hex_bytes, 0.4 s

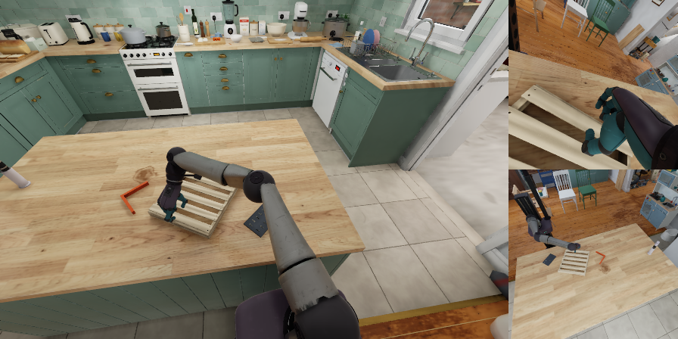R -306 700 442, 5 100 -2, -37 0 -93, 27, tips 16 17 106, 16 76 107, 6 43 74, -10 40 66, -21 39 59. Base. Camera 774, 0 71 70, 100 0 0

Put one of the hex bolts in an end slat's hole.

8157FD74C800800800B63800800800800800800800800800800800800800800800800800800
